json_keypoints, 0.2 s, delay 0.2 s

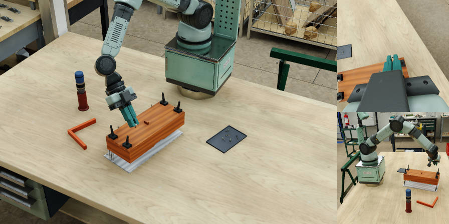R 590 17 212, 21 60 -77, 95 -31 2, 6. Camera 1664 733 1239, -70 -38 -61, -47 88 0
{"arm": {"points": [564.9, -55.1, 304.4, 577.7, 21.4, 211.9, 602.4, 13.5, 212.5]}}

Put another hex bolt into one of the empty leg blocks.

{"arm": {"points": [593.5, -120.4, 252.7, 605.6, -31.1, 172.9, 625.0, -35.7, 173.2]}}
